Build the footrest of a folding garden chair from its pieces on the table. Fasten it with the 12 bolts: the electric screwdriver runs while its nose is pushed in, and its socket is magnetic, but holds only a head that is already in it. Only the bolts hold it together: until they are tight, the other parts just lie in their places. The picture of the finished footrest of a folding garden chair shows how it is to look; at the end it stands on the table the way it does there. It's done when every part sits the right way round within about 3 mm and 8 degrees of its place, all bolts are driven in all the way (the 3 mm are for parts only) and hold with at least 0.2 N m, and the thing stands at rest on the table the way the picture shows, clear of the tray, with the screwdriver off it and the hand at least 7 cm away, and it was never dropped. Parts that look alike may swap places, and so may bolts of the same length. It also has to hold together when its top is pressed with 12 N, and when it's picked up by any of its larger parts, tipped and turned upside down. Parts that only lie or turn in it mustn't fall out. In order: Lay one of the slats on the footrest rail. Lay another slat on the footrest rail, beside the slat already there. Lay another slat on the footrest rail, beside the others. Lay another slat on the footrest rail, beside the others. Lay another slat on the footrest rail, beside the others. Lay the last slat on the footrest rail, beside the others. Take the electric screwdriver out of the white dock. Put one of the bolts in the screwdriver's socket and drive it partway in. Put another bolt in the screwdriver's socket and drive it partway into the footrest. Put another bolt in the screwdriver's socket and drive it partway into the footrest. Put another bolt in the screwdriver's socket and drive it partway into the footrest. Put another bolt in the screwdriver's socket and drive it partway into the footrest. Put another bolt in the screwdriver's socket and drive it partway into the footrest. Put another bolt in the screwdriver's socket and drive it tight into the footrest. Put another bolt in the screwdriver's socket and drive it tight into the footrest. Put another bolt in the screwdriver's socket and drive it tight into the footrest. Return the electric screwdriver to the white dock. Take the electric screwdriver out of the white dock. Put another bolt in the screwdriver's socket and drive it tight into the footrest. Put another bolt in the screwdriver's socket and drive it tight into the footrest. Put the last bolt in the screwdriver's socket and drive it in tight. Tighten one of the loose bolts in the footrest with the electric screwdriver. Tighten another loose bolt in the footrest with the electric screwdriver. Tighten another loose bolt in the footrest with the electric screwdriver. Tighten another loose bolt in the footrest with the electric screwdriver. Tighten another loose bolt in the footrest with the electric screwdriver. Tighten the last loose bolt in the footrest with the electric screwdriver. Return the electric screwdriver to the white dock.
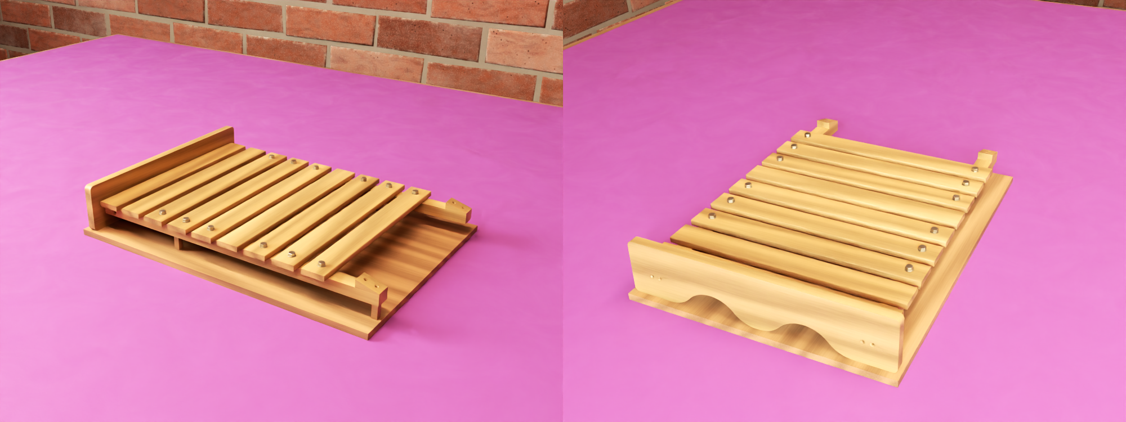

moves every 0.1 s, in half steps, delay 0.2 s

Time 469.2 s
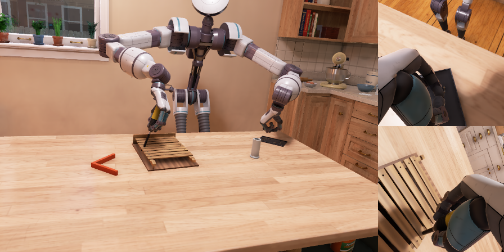C517 R467602576458589484555511417020t522539653i534578654m509580654e391522679 L631620651557581515579451464000t524452633i528435636m509444579e666547727

R510462502 L487486482482488468500
R517454498503500497500 L485488484479488468500
R533446495503502497500 L487488482478488469500
R553438496503506495500e524484476 L486488481478490469500
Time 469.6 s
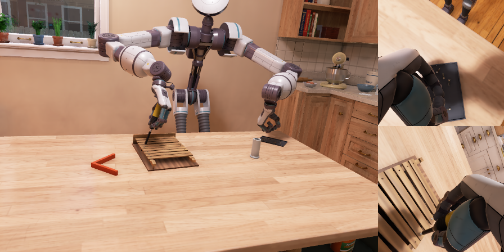C517 R468597576459590485555511417020t522539653i534578654m509580654e390520678 L630617647574566513567430477000t524452633i529435636m509444579e663545722

R567434500503510492500 L488490481476490470500
R575438506505512490500 L487488479473490473500
R580450512505512490500 L488492481472492474500
R584454513505512490500e545496463 L489488478470492476500
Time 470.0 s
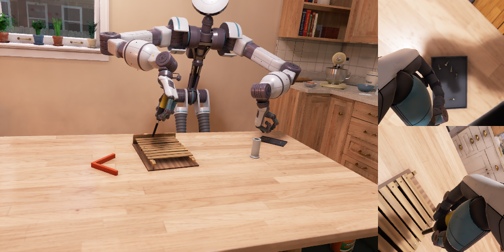C517 R479585576463592489551510415020t522539653i534578654m509580654e396518673 L628614643585551510552415495000t524452633i529435636m509444579e660544719

R587460514505512490500t501524492 L489488478469492477500e492494485
R588462515503512492500 L487488477467494478500
R588464518503512492500e553496463 L487488477464496481500
R587464516503510492500 L487488477463496482500
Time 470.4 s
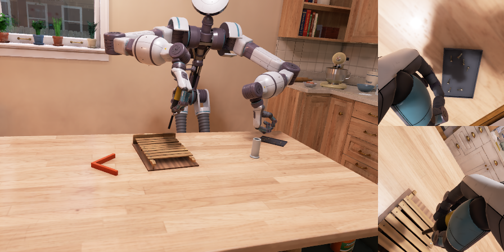C517 R496577578469595495545510411020t522539653i534578654m509580654e405518665 L626611638592538506537409517000t524452633i529435636m509444579e658544716

R587464516502510493500 L491488478463498482500
R590470519503510495500e563498463 L490490480463498485500
R592470520503510495500 L490486480462500488500
R590470519503508495500 L489486478461502489500
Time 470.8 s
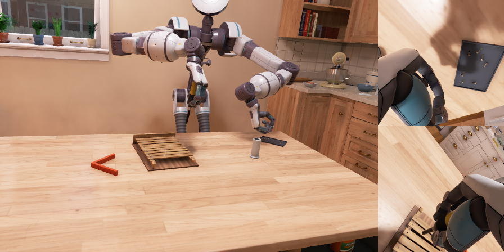C517 R514570582473596499538509408020t522539653i534578654m509580654e417517658 L623608633596527500525412541000t524452633i529435636m509444579e657545715

R589472522503508495500e567494470 L490488480461502489500
R589474522503508495500 L488488481461504492500
R592478522502508493500 L488488481461506495500
R594480524500508494500e575496473 L490490482460508498500e508504509
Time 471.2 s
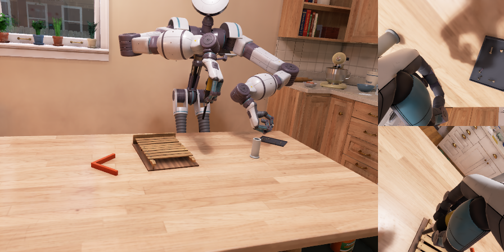C517 R532565585477597503533510406020t522539653i534578654m509580654e430516651 L621605628598520494519425564000t524452633i529435636m509444579e656546715

R592480525502510496500 L490490482460508498500
R591478524502510496500 L493488483462508499500
R589482522502510496500 L491490484460510501500
R591486524502508496500e580494485 L491490487462512502500
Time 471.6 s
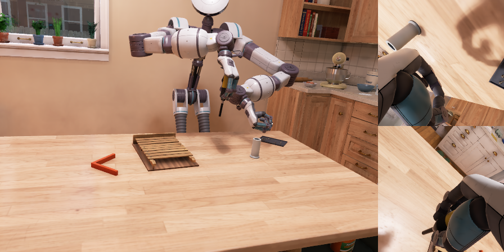C517 R551561590481598505527510404020t522539653i534578654m509580654e446516646 L619603624598516485521445581000t524452633i529435636m509444579e658548717

R592488525502508496500 L491492487463514503500
R593486527502510496500 L491488487463516503500
R595486528502510496500e587496492 L492492488463516506500e516504524
R592486528502510496500 L492492488464518508500
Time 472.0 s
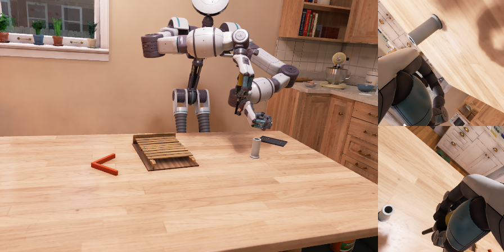C517 R569558594485598508521511403020t522539653i534578654m509580654e463516643 L617600620596513474529469591000t524452633i529436636m509444579e660550722

R589486528500510494500 L494488487464518508500
R589492531500510494500e585498502 L491492490465520509500
R589496534502512496500 L489490488467522511500
R590498535502512496500 L489490488467522511500
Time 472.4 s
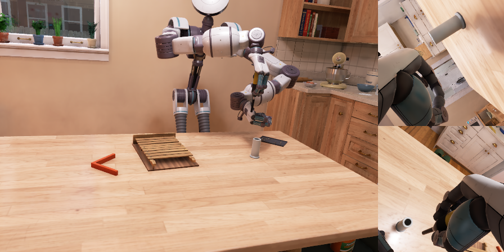C517 R588556600489599511514512402020t522539653i534578654m509580654e480515643 L615598617591511460540494591000t524451633i529436635m509444579e663551726

R586508539502512496500e584502513 L491488490473518508500
R580514542499512496500 L485484489483512505500
R564514539 L485482489
R539518532499504499500 L490492495499504501500
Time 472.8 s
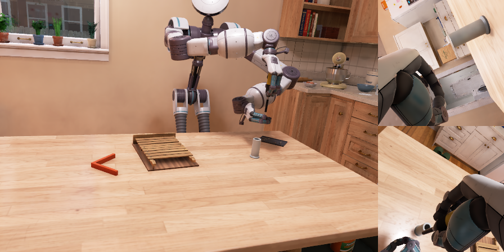C517 R606557607492599513506514401020t522539653i534578654m509580654e497516645 L612595614584508447552516584000t524451633i529436635m509444579e665552730

R519512518 L497498497500502500500
R507504507
Rt502524492
hold
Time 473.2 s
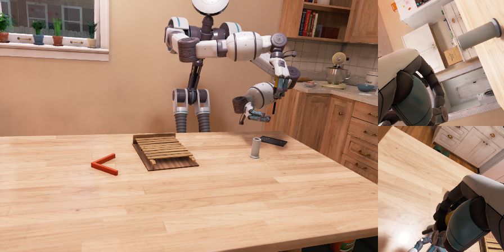C517 R614560612493599512503513401020t522539653i534578654m509580654e503518646 L611594613583508445553518583000t525451633i529436635m509444579e665552730

hold
hold
hold
hold
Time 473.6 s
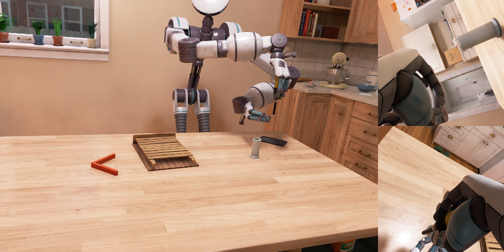C517 R614561612493599512503513401020t522539653i534578654m509580654e503518646 L611594613583507445553517583000t525451633i529436635m509444579e665552730

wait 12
R497500503500504500500
R491504508500510500500
R485510510500518500500
R485510510500524500500e501500499
R488510508500528500500e506482498 Le500496494
R493508504501530501500e513468499
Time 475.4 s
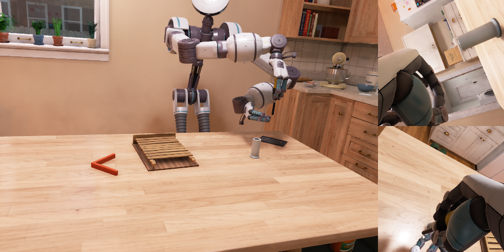C517 R612562614495599513495513401020t522539653i534578654m509580654e502519646 L611594613583508445553517583000t525451633i529436635m509444579e665552730

R496506501501528501500e517466501
R499504501500524500500e515472502 L500500503
R497506500500520500500e513480502
R499500499500514500500e508480500
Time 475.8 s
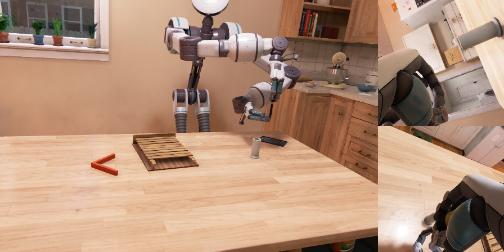C517 R611564614497599514475513404020t522539653i534578654m509580654e505514646 L611594613583507445553518583000t525451633i529436635m509444579e665551729

R497502497500510500500e507480499
R497504497500508500500e504480499
R497500497500506500500
R497500500
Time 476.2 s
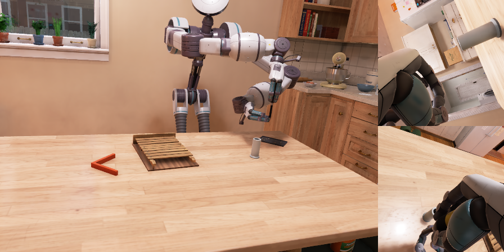C517 R611566614499599515466513407020t522539653i534578654m509580654e506510646 L611594613583508445553517583000t525451633i529436635m509444579e665551729

R497502500500502500500
R499502499499502501500
R500502500
R501504501500502500500 L500500500t500497499i500503498m500500501
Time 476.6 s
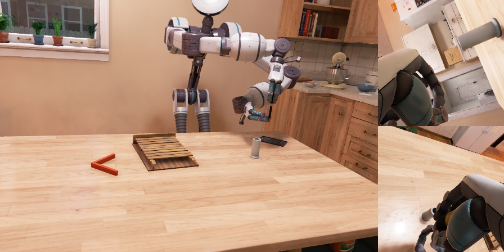C517 R610566614500599515464513408020t522539653i534578654m509580654e506510646 L611594613583507445553517583000t525451633i529436635m509444579e665551729

R500506500 Lm500501502
R500508500
R500508500 Lm500501502
R500508500t501524491e500496500
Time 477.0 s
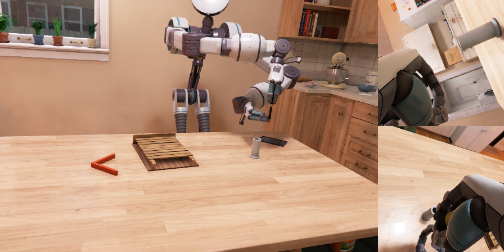C517 R611567614500599515463513408020t522539653i534578654m509580654e506510646 L611594613583508445553517583000t525451633i528436635m509445580e665551729

hold
Lt499496498
R500506500t501524492 Lm500499499
Li501504498m500499498
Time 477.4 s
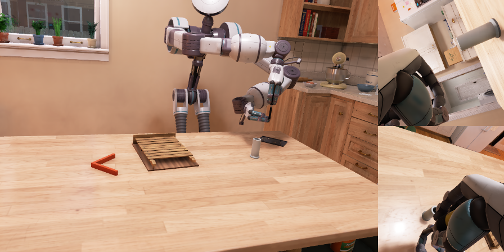C517 R611568614499599515463513408020t522539652i534578654m509580654e507510646 L611594613583507445553517583000t525451633i528436635m509445581e665551729

hold
Li501503498
Li500503498m500500501
R499500501
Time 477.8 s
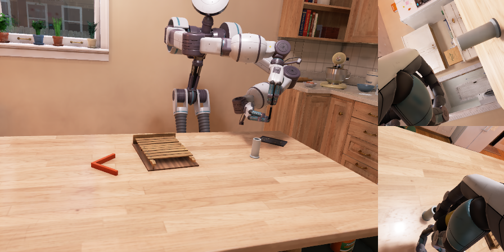C517 R611568614500599515463513408020t522539653i534578654m509580654e507510646 L611594613583507445553517583000t526451633i528436635m509444580e665551729

R500498500 Lm500501502
R499496499
R500496500
Lm500500501
